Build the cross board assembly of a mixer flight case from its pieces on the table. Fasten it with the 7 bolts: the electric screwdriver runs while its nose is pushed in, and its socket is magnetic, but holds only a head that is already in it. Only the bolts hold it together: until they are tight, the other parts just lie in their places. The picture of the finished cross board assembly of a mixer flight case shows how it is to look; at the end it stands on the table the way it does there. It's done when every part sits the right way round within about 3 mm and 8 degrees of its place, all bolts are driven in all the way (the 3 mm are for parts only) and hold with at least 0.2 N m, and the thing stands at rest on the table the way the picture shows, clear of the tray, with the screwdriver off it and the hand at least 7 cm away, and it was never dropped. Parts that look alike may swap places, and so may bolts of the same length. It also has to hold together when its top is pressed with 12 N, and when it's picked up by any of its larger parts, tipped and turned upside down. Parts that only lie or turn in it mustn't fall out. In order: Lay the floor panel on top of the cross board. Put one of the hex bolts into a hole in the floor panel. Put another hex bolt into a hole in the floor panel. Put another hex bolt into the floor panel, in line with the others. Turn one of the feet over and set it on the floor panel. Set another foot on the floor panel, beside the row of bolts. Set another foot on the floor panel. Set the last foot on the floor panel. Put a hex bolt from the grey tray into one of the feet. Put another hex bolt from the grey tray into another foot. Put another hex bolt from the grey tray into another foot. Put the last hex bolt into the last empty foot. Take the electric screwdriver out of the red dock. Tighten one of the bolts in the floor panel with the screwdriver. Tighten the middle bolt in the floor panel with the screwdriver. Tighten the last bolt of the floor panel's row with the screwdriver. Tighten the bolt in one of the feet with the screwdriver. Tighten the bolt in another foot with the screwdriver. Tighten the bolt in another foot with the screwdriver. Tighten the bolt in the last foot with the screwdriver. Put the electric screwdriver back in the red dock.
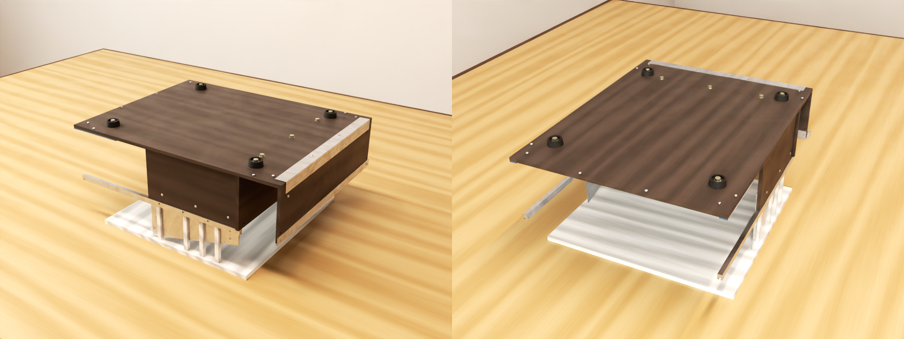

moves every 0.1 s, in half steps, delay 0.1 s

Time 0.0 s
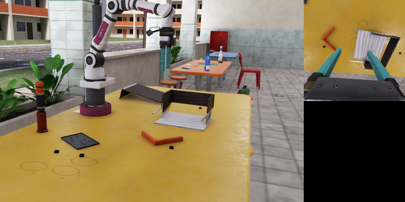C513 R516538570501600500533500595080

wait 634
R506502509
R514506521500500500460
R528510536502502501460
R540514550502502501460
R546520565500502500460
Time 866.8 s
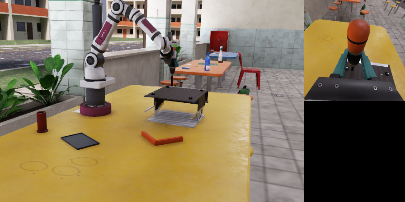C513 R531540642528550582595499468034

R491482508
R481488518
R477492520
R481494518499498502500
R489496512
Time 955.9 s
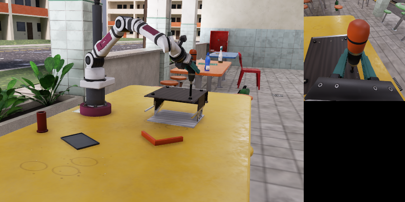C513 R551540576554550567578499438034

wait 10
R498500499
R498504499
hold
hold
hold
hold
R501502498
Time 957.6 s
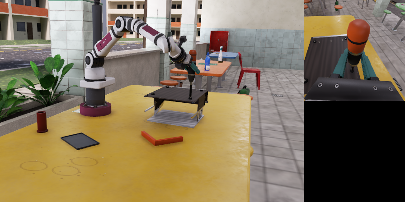C513 R551540575554550567578499438034

hold
R500504500
R500504500
hold
hold
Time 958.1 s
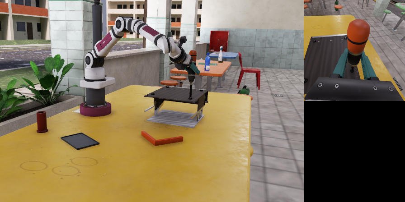C513 R551541575554550567578499438034

hold
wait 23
R502502501
R503502500
R504502501
R504502501500500500500
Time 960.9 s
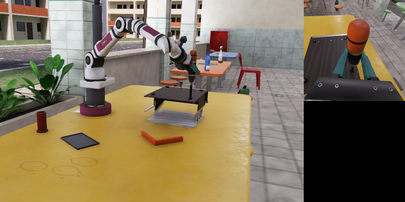C513 R551541575554551567578500438034

hold
R500502500
R498502499
R498506499
hold
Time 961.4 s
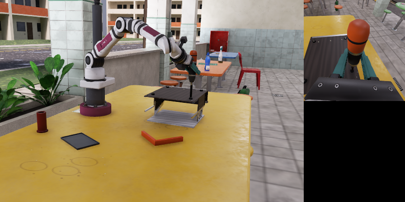C513 R551541575554550568578500438034

R500506500
hold
hold
hold
hold
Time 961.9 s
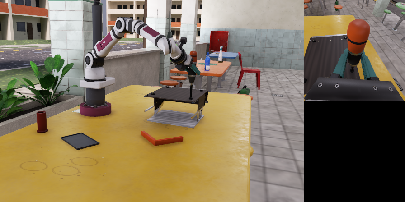C513 R551542575554550568578500438034

hold
hold
hold
hold
R500506500
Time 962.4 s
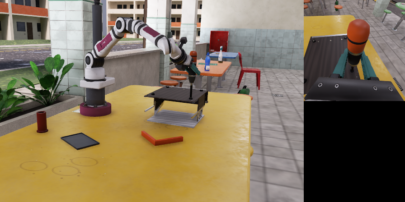C513 R551542575554550568578500438034

hold
hold
hold
hold
hold
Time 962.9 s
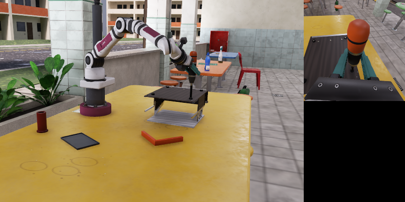C513 R551542575554550568578500438034

hold
hold
hold
R500504500
hold
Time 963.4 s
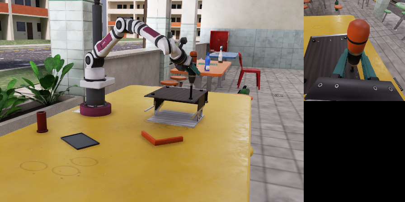C513 R551542575554550568578500438034

hold
R500504500
hold
R500506500
hold
